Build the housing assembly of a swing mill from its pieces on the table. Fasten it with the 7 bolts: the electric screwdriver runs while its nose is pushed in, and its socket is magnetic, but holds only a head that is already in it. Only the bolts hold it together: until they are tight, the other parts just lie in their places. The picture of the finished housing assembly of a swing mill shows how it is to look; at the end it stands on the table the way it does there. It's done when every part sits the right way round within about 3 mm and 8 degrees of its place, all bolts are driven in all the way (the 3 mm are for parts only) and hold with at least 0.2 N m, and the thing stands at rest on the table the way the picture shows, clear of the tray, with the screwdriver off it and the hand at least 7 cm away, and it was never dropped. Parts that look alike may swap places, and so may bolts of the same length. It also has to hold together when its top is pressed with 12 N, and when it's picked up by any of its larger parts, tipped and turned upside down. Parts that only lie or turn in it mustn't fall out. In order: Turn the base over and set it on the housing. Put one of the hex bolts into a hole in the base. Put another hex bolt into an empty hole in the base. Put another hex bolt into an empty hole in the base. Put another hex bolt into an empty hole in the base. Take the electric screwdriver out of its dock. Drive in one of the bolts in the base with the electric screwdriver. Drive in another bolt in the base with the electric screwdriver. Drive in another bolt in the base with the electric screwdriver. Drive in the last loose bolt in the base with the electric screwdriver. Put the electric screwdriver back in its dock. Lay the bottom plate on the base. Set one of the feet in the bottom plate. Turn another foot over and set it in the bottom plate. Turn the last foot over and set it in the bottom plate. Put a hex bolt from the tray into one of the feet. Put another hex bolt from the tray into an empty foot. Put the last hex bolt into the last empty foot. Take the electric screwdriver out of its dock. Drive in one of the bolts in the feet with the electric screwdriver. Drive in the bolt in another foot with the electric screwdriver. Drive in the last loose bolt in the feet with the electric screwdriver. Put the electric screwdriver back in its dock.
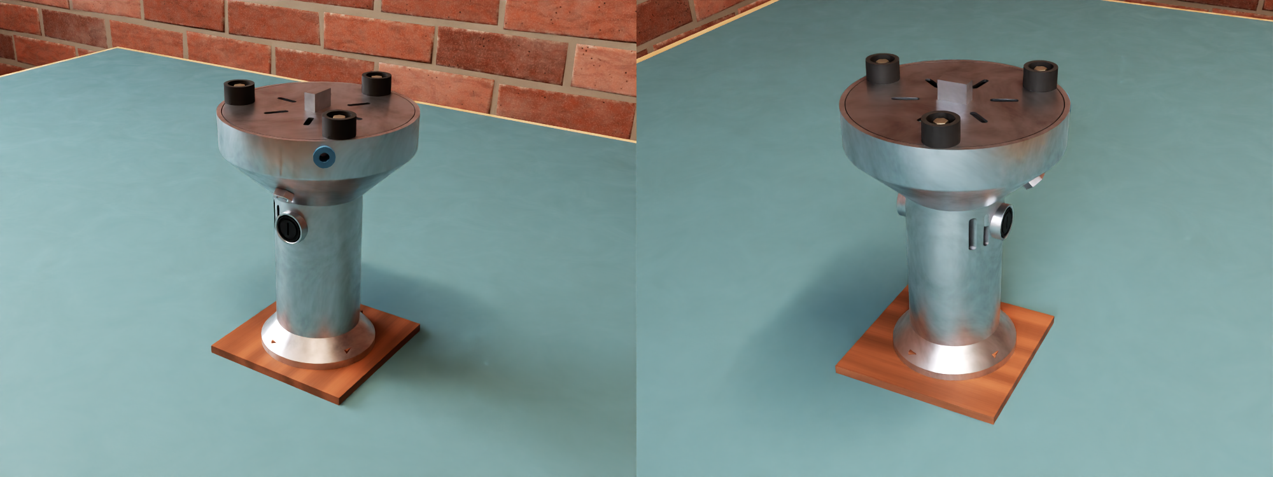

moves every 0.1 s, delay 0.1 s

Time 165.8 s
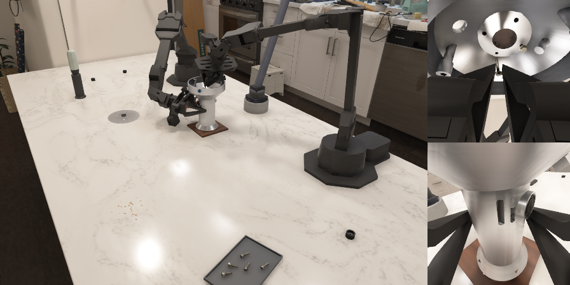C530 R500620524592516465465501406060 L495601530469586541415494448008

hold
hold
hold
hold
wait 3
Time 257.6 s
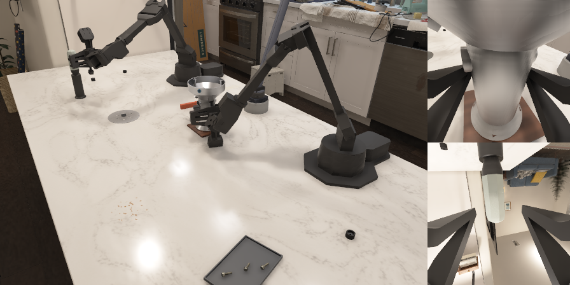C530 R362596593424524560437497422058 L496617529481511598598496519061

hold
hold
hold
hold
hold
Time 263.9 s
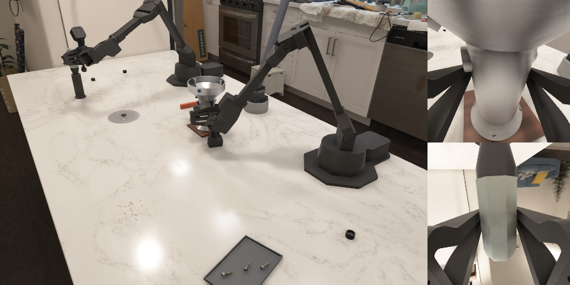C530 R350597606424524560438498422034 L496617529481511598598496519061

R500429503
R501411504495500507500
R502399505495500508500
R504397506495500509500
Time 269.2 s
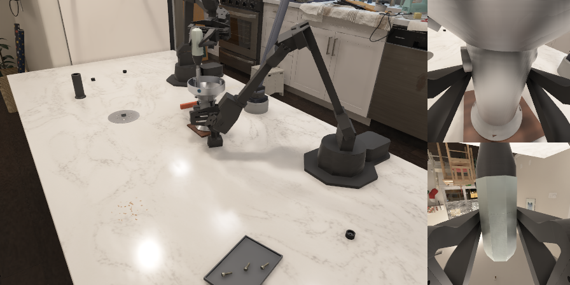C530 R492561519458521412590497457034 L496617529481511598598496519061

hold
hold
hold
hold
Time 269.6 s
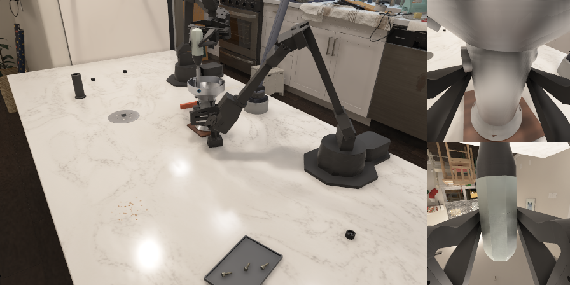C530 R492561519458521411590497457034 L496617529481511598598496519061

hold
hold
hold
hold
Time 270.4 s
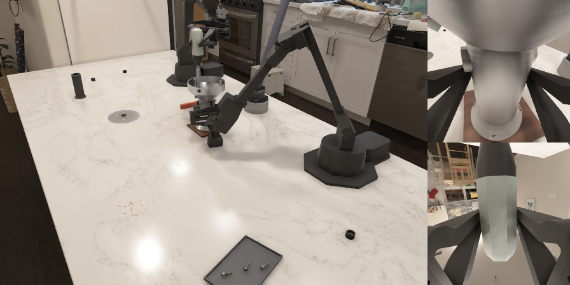C530 R492561519458521411590497457034 L496617529481511598598496519061

hold
hold
hold
hold
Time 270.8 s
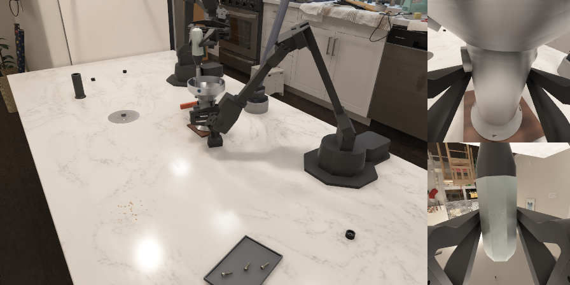C530 R492561519458521411590497457034 L496617529481511598598496519061

hold
hold
hold
hold
hold
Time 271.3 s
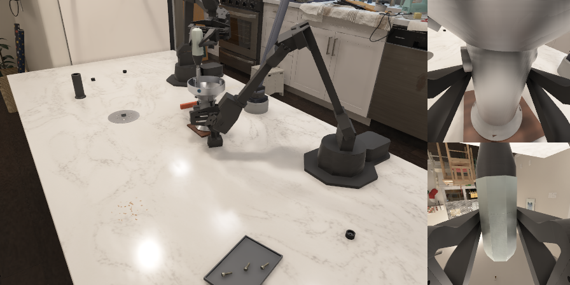C530 R492561519458521411590497457034 L496617529481511598598496519061

hold
hold
hold
hold
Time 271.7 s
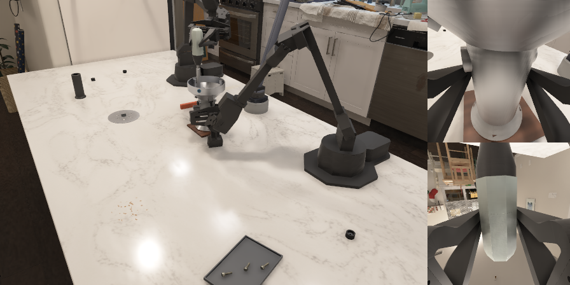C530 R492561519458521411590497457034 L496617529481511598598496519061

hold
hold
hold
hold
hold
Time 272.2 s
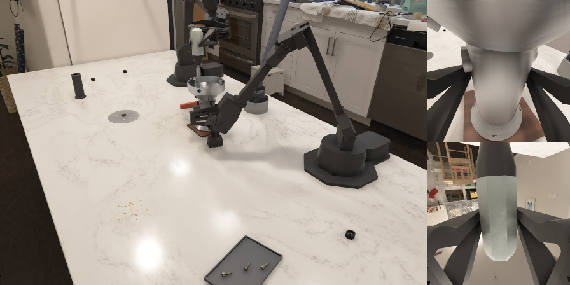C530 R492561519458521411590497457034 L496617529481511598598496519061

hold
hold
hold
hold
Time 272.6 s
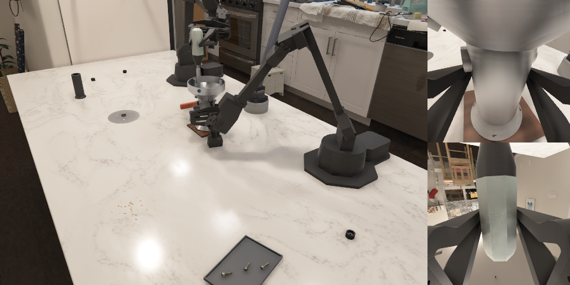C530 R492561519458521411590497457034 L496617529481511598598496519061

hold
hold
hold
hold
hold
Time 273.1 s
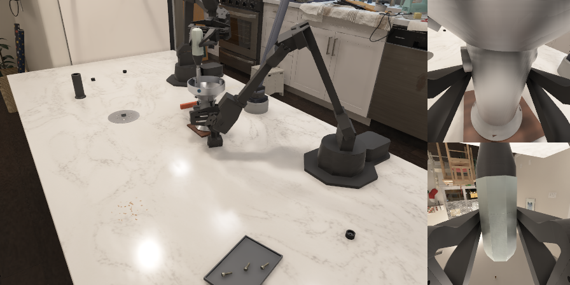C530 R492561519458521411590497457034 L496617529481511598598496519061

hold
hold
hold
hold
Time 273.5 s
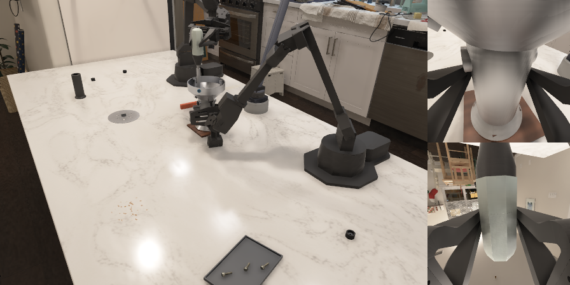C530 R492561519458521411590497457034 L496617529481511598598496519061

hold
hold
hold
hold
hold
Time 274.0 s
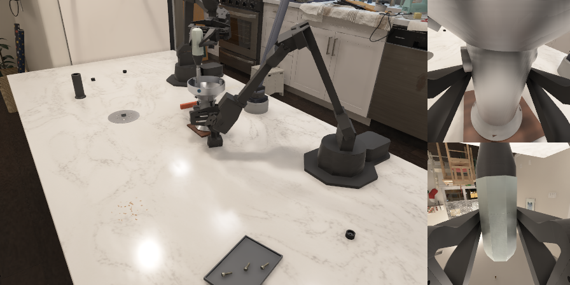C530 R492561519458521411590497457034 L496617529481511598598496519061

hold
hold
hold
R499486502
R498488504498500499500
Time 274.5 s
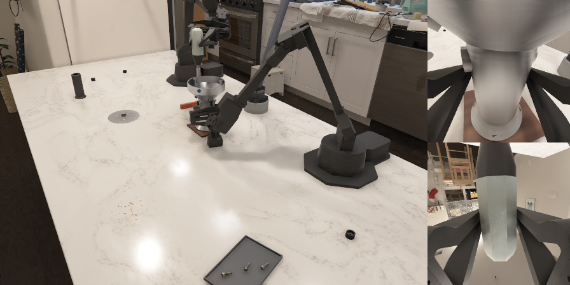C530 R492560519458521411590497457034 L496617529481511598598496519061

R498490505499500499500
R498492506500500499500
R498491506500499500500
R499490505
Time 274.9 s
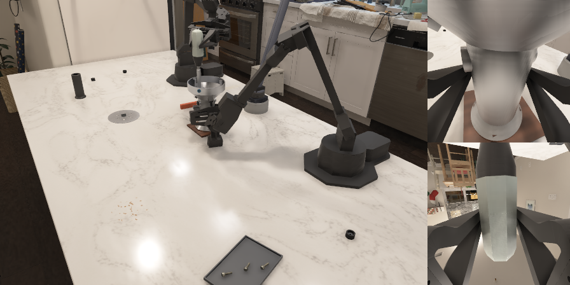C530 R493562519459523412590497457034 L496617529481511598598496519061

R499488504
R499488504497498500500
R499488504
R499487504
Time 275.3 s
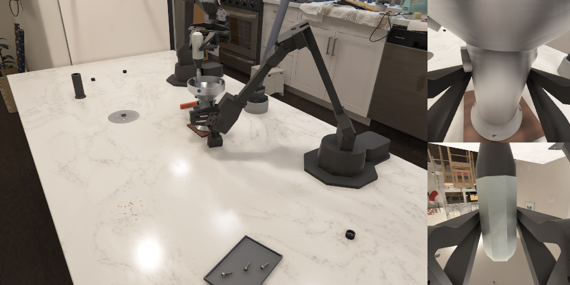C530 R493564520459524412591498458034 L496617529481511598598496519061

R499485504
R499485504496499499500
hold
R499485504
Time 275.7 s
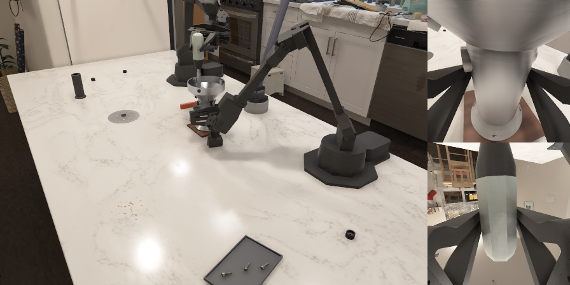C530 R493564520460523411591499458034 L496617529481511598598496519061

R498486505
R497485505497500499500
R497482505
R496480504496501498500
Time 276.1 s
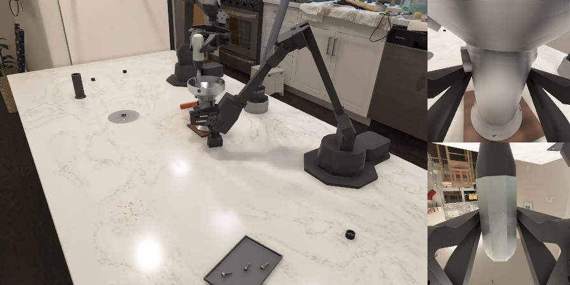C530 R493565520460523411591499459034 L496617529481511598598496519061

R496481504
R497484504497501498500
R497490504498501498500
R497497504499501499500
R498501504500501499500
R499505504501500499500
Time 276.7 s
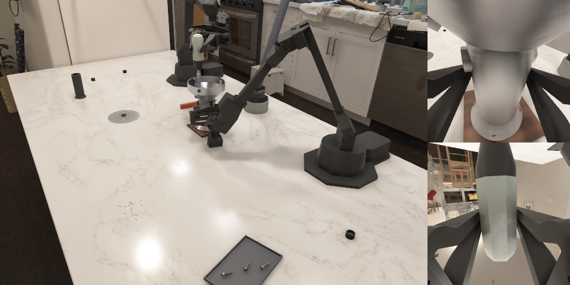C530 R493565520460524412591499458034 L496617529481511598598496519061

R500507503
R500508503502500500500
R500508502
R500508502
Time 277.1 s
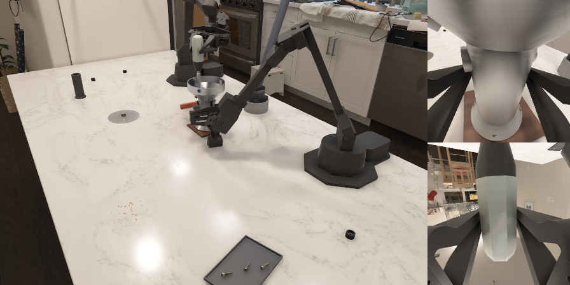C530 R493566520459524412591498458034 L496617529481511598598496519061

hold
R500508502
hold
hold
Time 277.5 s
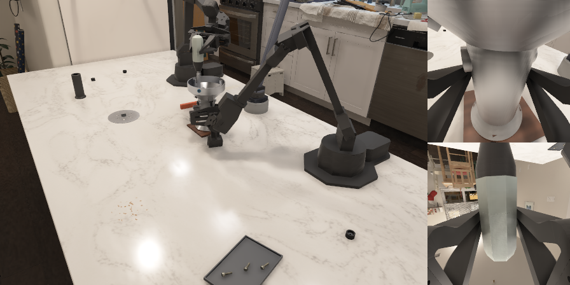C530 R493567520459523412591498458034 L496617529481511598598496519061

hold
hold
hold
hold
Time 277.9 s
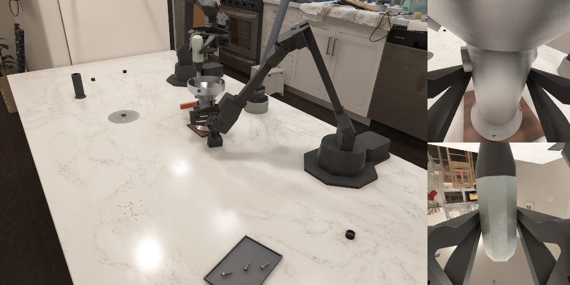C530 R493567520459523412591498458034 L496617529481511598598496519061

hold
hold
hold
hold
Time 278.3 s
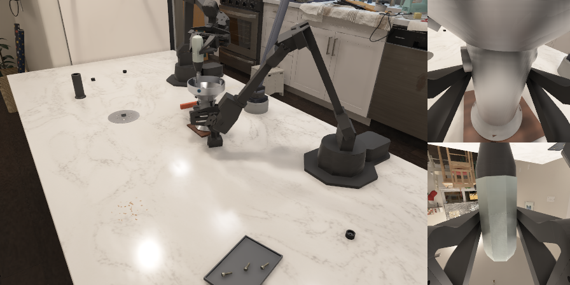C530 R493567520459523412591498458034 L496617529481511598598496519061

hold
hold
hold
hold
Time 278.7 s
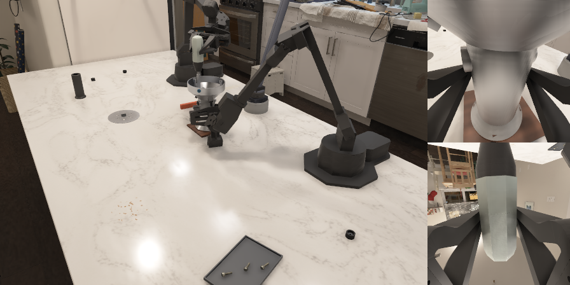C530 R493567520459523412591498458034 L496617529481511598598496519061

hold
hold
hold
hold
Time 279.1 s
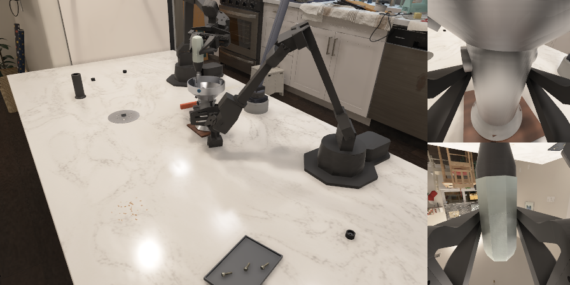C530 R493567520459524412591498458034 L496617529481511598598496519061

hold
hold
hold
hold
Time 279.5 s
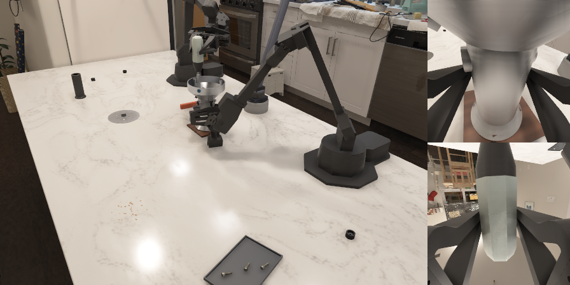C530 R493567520459524412591498458034 L496617529481511598598496519061

hold
hold
hold
hold
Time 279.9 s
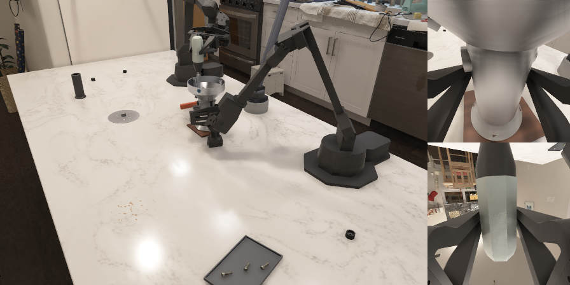C530 R492567520459524412591498458034 L496617529481511598598496519061

hold
hold
hold
hold
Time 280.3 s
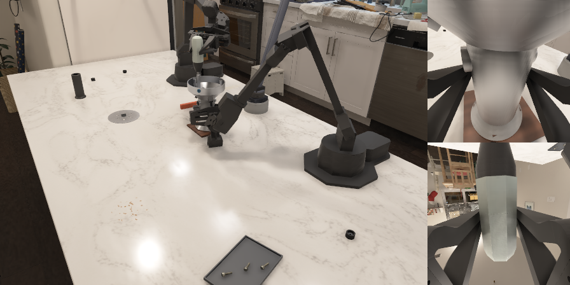C530 R492567520459524412591498458034 L496617529481511598598496519061

hold
R500506502
R500508502
R500510502502500500500
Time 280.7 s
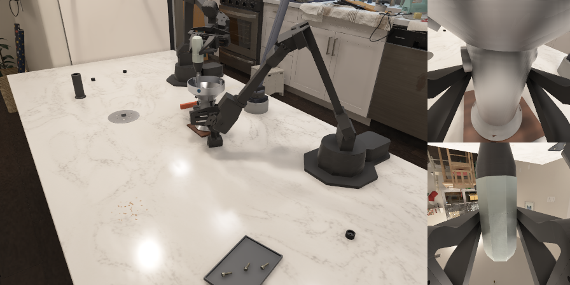C530 R492567520459524412591498458034 L496617529481511598598496519061

hold
hold
hold
R501508501503499501500
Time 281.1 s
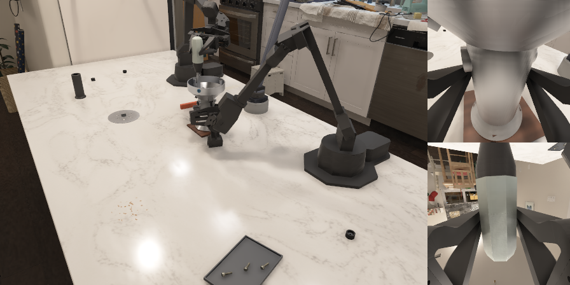C530 R492568520459524412590497458034 L496617529481511598598496519061

hold
hold
hold
R500509502
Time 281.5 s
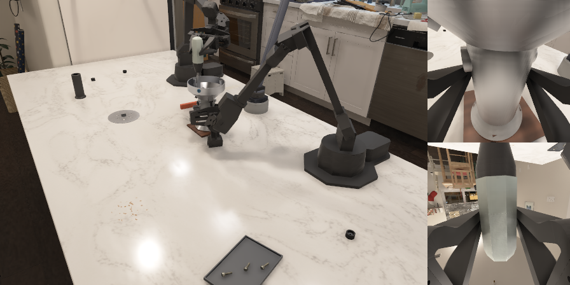C530 R493568520460524412591498458034 L496617529481511598598496519061

hold
hold
hold
hold
